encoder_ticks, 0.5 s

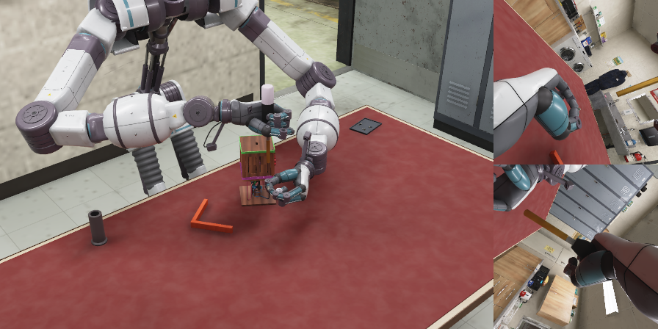R joints 75 55 -57 115 50 -10 -69, 795 -102 388, 98 20 -1, -20 98 -1, 0, tips 47 75 129, 29 48 84, 8 47 83. L joints 63 31 -64 87 140 -20 5, 717 -119 149, -25 -97 1, -95 25 16, 0, tips 25 -50 133, 28 -65 136, 9 -54 86. Torso joints 483. Base. Camera 1909 -1136 1180, -67 53 -51, 63 78 -2
2898,2672,1394,3353,2618,1930,1261,0,47,75,129,29,48,84,8,47,83,2763,2403,1322,3038,3643,1824,2102,0,25,-50,133,28,-65,136,9,-54,86,483,0,0,2048

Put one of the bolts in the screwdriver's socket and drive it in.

2902,2673,1391,3354,2622,1926,1263,0,46,79,127,30,54,73,8,56,73,2728,2380,1351,3002,3638,1797,2067,0,25,-54,131,28,-63,134,9,-54,86,483,0,0,2048
